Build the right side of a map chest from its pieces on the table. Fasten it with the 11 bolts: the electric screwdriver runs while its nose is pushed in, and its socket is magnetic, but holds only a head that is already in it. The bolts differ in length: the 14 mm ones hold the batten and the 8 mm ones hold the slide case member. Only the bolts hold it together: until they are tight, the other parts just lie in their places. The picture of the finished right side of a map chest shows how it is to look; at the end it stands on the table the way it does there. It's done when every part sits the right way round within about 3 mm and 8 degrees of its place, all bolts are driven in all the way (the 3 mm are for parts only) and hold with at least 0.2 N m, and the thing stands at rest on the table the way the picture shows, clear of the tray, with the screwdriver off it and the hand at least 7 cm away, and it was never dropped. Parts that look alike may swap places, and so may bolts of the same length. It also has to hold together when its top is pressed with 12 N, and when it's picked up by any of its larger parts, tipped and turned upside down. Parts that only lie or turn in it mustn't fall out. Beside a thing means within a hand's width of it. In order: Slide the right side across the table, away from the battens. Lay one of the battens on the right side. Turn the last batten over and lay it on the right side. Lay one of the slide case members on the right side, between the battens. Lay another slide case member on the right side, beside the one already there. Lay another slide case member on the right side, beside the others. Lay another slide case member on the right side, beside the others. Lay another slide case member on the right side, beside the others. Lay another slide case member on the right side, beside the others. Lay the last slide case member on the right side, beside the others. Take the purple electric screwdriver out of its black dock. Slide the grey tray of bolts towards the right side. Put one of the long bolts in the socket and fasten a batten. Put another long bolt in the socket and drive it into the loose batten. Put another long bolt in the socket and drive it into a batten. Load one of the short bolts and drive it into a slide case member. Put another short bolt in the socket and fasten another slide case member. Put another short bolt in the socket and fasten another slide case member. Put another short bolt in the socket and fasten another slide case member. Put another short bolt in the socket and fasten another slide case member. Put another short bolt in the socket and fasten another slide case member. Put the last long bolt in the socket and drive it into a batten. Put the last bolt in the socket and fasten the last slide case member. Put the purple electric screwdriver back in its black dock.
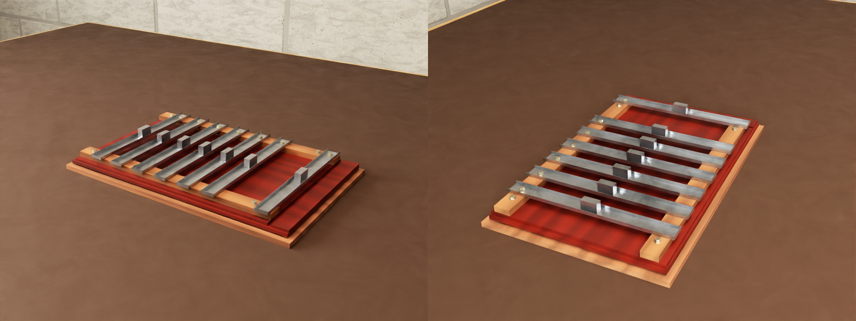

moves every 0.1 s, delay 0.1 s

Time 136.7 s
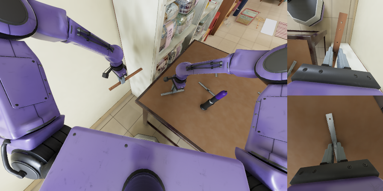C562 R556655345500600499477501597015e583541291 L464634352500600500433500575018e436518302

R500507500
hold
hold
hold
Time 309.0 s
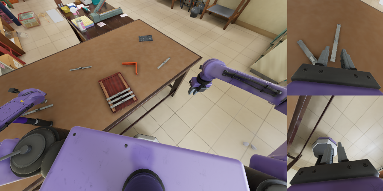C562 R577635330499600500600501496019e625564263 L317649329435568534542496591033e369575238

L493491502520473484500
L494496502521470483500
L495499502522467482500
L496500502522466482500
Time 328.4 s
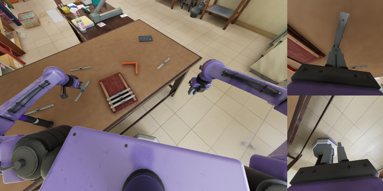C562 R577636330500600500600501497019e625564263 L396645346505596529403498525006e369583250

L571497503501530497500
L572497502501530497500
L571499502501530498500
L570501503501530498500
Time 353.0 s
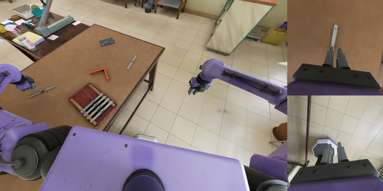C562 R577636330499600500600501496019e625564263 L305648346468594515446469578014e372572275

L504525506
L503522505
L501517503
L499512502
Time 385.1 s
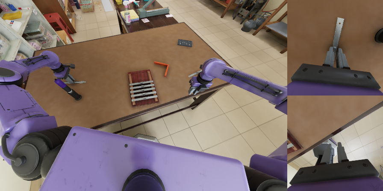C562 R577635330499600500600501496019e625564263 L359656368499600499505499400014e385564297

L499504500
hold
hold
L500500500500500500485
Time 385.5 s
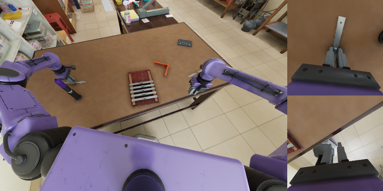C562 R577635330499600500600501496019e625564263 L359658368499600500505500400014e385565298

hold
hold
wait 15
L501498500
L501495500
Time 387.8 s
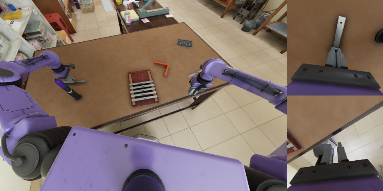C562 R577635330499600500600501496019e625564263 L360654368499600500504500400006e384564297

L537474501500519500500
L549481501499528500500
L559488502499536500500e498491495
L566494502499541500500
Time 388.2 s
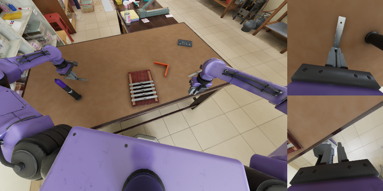C562 R577635330499600500600501496019e625564263 L372646369499600500482500402006e382559293

L569498502500544500500
L571500501500546500500
L571500502500546499500
L571500503500546499500e514495517
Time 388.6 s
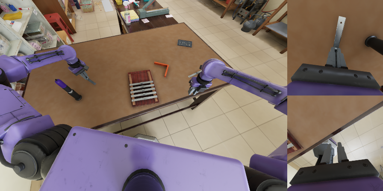C562 R577636330499600500600501496019e625564263 L394646370498600500438499422006e383557294

L569500502500546499500
L567500501500546499500
L565499500500546499500
L564500501500546500500e522499521
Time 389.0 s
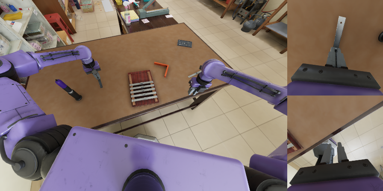C562 R577636330499600500600501496019e625564263 L417647370499600500407499463006e388556299

L565500501500546500500
L565501501500546500500
L567500501500546499500
L568498502500546499500e533503524
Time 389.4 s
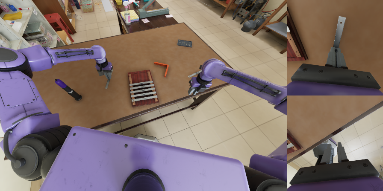C562 R577636330499600500600501496019e625564263 L437647371499600500401499514006e396555307

L569497504500546499500
L569497505500546500500
L570498505500546500500e541509522
L571499504500546500500
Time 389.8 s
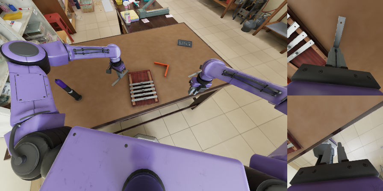C562 R577635330500600500600500496019e625564263 L460646372499600500421499561006e407555314

L570501503500544499500
L567503503500542499500
L560505503501536499500e542516512
L550506503501529499500
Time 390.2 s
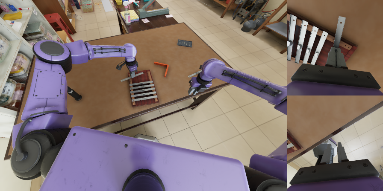C562 R577636330499600500600501496019e625564263 L482646373499600499460500592006e422559321

L537507502501519499500
L524507501501511500500
L513506500
L506504500500502500500
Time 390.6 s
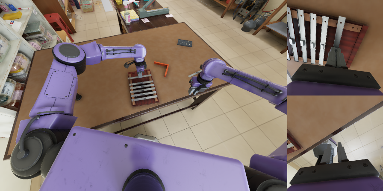C562 R577635330499600500600501496019e625564263 L494648374500600500481500598006e433563323

hold
hold
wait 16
L500500499
L500501498
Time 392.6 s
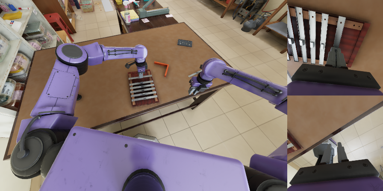C562 R577635330499600500600501496019e625564263 L495648374500600500482500598006e435564324

L500503496
L500505493
L500507493
L500508494
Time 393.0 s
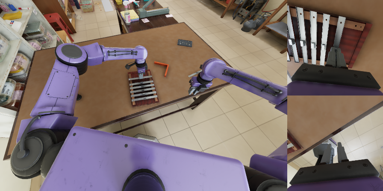C562 R577635330499600500600501496019e625564263 L495650372500600500482500598006e434563324

L500508496
L500507498
L500506499
L500504500501499500500
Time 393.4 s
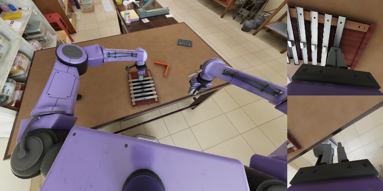C562 R577635330499600500600501496019e625564263 L495652371500600500482500598006e434564324

hold
hold
hold
hold
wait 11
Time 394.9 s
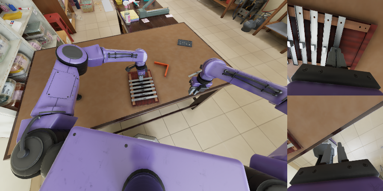C562 R577635330499600500600501496019e625564263 L495653371500600501481499598006e434564324

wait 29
R500500500500500500503 L500501500500500500514
R502499499500502500500 L500502500500501500512
R506498498500506500500
R512496496500514500500 L500500500
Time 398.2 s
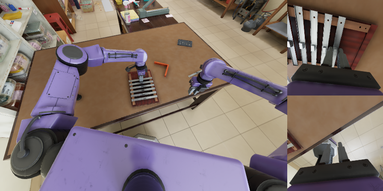C562 R577635330499600500600501496022e625564263 L495653371500600501481499598018e434564324

R520495493500522500500 L500499500500500500500
R527492489500531500500 L500498500
R533489486500538500500 L500496500
R536487485500542500500 L499492498
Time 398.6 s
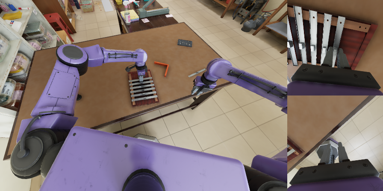C562 R582633328499600500597501475022e627563258 L495653371500600501482499598018e434564324

R538487484499545500500 L498488494e492494499
R538488483499545500500 L494484486
R538487482499546500500e509503468 L491480478
R538488482499546500500 L486478467
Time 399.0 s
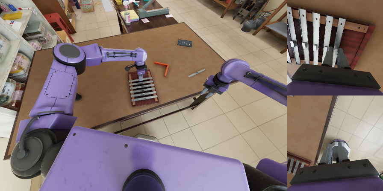C562 R594630323499600501574501433022e631562248 L494650370500600501482499598018e432563323

R538486482499546500500 L483477457e465476489
R538487483499546499500 L480477449
R538487484499545499500 L478478445
R537488485500545499500 L479480447e464480482
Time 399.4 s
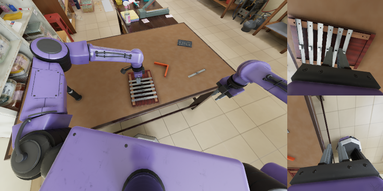C562 R607626317499600500531501405022e633564238 L490644358500600501482499598018e421556320

R537490485500545500500 L481482451
R537490486500546500500 L484486461
R538489486499546500500 L488490471
R538488487499546500500 L493494482
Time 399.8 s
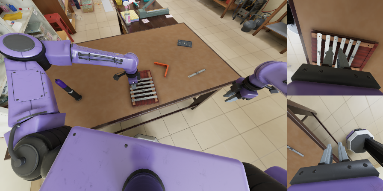C562 R619622312499600501480501402022e634566229 L483637342500600502482499598018e411550315

R539489486499546500500
R539490485499546500500
R539490484500546500500
R538490484500545499500
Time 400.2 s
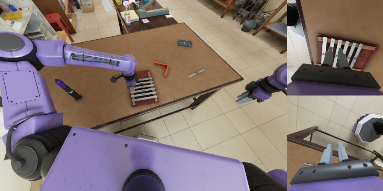C562 R632619308499600500434500425022e634569224 L482636337500600501482499598018e408548313

R539489483500545499500
R539489483499546499500
R538488483499546500500
R538488483499546500500
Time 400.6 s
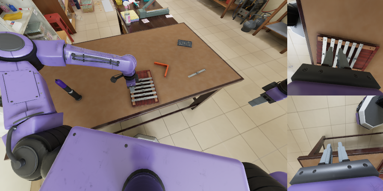C562 R644615302500600501406500466022e634571220 L482636337500600501482499598018e408548313

R537489483500546500500
R537489483500546500500
R536489484500546500500
R537488484499545500500
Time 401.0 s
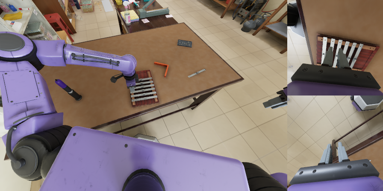C562 R656612297499600501402499518022e633572217 L482636337500600500482500598018e408548313

R537487485499545499500
R538487485499545499500
R539488485500546499500
R540488484500546499500
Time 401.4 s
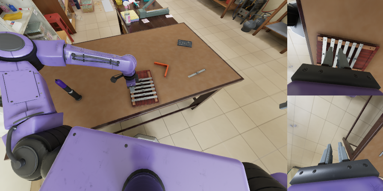C562 R668608292500600500423500563022e633571218 L482636337500600500482500598018e408548313

R540488484500546500500
R539489484500546500500
R538489484500545500500
R536490485500543499500
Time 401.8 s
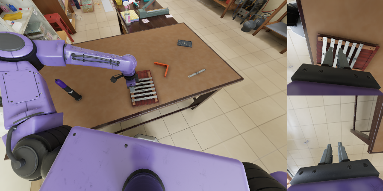C562 R681604287499600500464500593022e634569221 L482636337500600501482499598018e408548313

R532490485500539499500
R526491488500531499500
R519493491500523499500
R512496495499514499500
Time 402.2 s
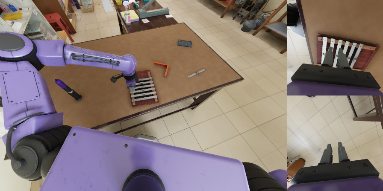C562 R692601282499600500509500600022e634566225 L482636337500600501482499598018e408548313

hold
hold
R500500500500501500500
hold
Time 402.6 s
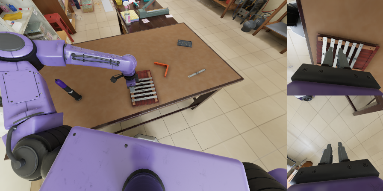C562 R695600280500600500521500598022e634564227 L482636337500600500482500598018e408548313

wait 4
B500500502
R498499505500499500500 L496500499500499500500 B500500510
R495499516500497500500 L490500498500497500500 B500500524
R489499532500495500500 L480500497500495500500 B500500538
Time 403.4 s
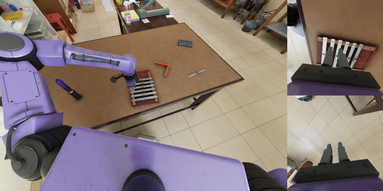C562 R695600281500600500522500598022e634564227 L481636337500600501481499598018e408548313

R484498545500494499500e498492527 L473501497500494500500e476504486 B500500550
R481498550500493499500 L470501496500493500500 B500500560
R481499548500493499500 L471501495500493500500 B500500569
R482500543500493500500 L475499494500494500500 B500500576
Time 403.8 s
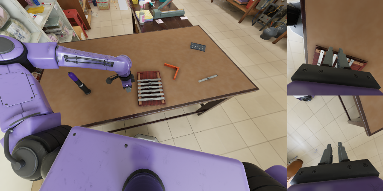C562 R691599292500600500516500599022e633561234 L474636336500600501476499597018e401548309

R485500535500495500500 L479500494500495500500 B500500580
R488499527501496500500 L484500495500496500500 B500500581
R492499517 L489500496 B500500580
B500500577
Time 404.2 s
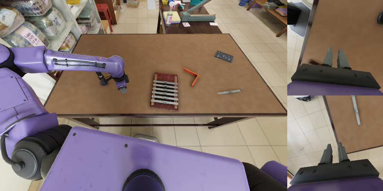C562 R686599305500600499509501600022e632559243 L467636334500600501470499595018e395549304

R500500499 L500499499 B500500572
R504500490500501500500 L506500501500501501500 B500500565
R509500480500503500500 L512500503500503500500 B500500555
R513500471500504500500 L517500505500504500500e515500512 B500500543
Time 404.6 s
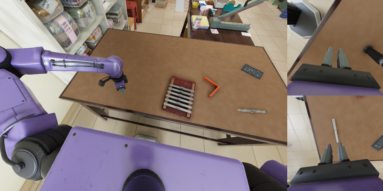C562 R686599306500600500508500600022e632558243 L467635334500600501469499595018e395549304

R517501461500506500500 L523499505500506500500 B500500530
R518501454500507500500 L527499505500507500500 B500500517
R519501450500508500500 L530499505500507500500
R517501451500507500500 L529500505500507500500
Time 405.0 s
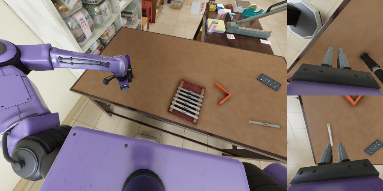C562 R690599295500600500514500599022e634560236 L473635336500600500474500597018e400548308

R513500460500506500500 L524500504500506500500
R508500473 L515500503
R503499486 L508500502
hold
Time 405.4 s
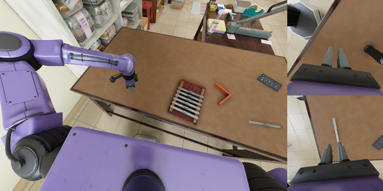C562 R694599282500600501521499598022e634564227 L481635337499600500481500598018e407547312

R500500498 L501500500
R501500499
hold
hold
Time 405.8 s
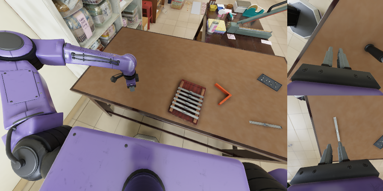C562 R695599280500600500521500598022e634565226 L482635337500600500481500598018e408547313

R499500501
hold
hold
R500500499
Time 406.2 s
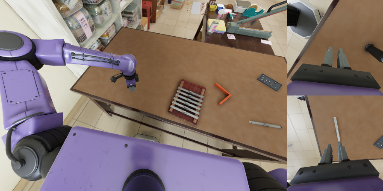C562 R695599280500600500521500598022e634565226 L482635337500600500481500598018e408547313

R500503499
R500508500
R500519501
R500533502
R500547502
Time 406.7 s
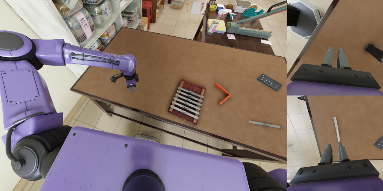C562 R695601281500600500521500598022e634565226 L482635337500600500481500598018e408547313

R500557504
R501564504500499500500
R502569505
R502569504
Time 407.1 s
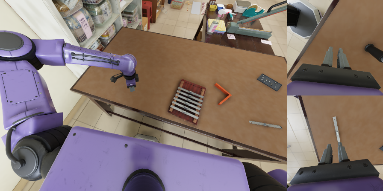C562 R695618282500600500521500598022e634568224 L482635337500600500481500598018e408547313

R500565504
R498553503
R497539504
R498525503
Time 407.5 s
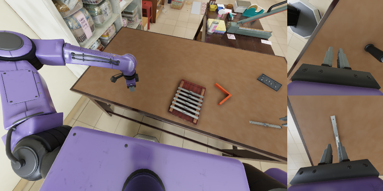C562 R695639283500600499521501598022e634570227 L482635337500600500481500598018e408547313

hold
R500505501
hold
hold
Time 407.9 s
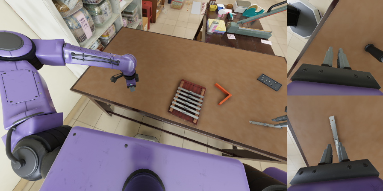C562 R695646284500600500521500598022e634570229 L482635337500600500481500598018e408547313

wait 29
R500501500500500500493
R501504500
R502510501500499500500
R503517502
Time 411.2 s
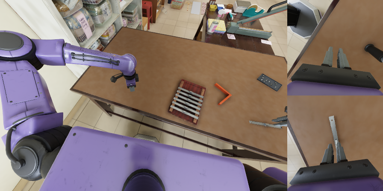C562 R695646284500600500521500598015e634570230 L482635337500600500481500598018e408547313

R503523503500499500500
R502525503500499500500
R501524502
R501519501
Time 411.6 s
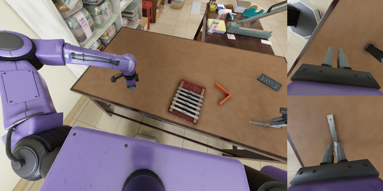C562 R696652285500600500519500598015e634571234 L482635337500600500481500598018e408547313

R501514500
R501509500
hold
hold
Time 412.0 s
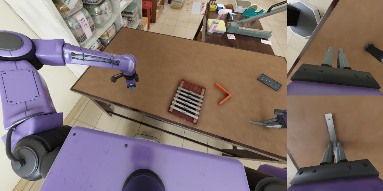C562 R696658285500600500519500598015e634572238 L482635337500600500481500598018e408547313

hold
R499500500500500500485
hold
hold
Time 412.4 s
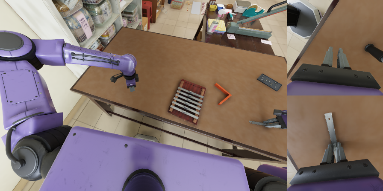C562 R696658285500600500519500598012e634573238 L482635337500600500481500598018e408547313

hold
hold
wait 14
R500499500 L500498500500500500540
R500496500 L500492500500500500540
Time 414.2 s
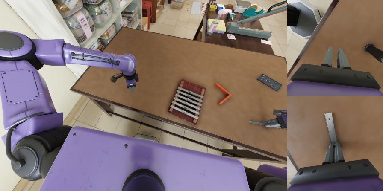C562 R696658285500600500519500598007e634573238 L482635337500600500481500598018e408547313

R500491500 L500483500500500500529
R497483502 L501470499
R493476504 L501457499
R485472510 L502445499e495478487
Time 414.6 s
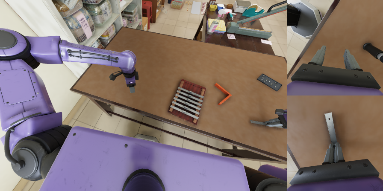C562 R696655285500600500519500598007e634572236 L482629337500600500481500598059e408545311

R476473516500501500500 L501438501500499500500
R465477525500502500500 L499439505500497500500
R456483531500503500500 L496446513500492500500
R449490534500504501500 L493457526499485500500e504485493
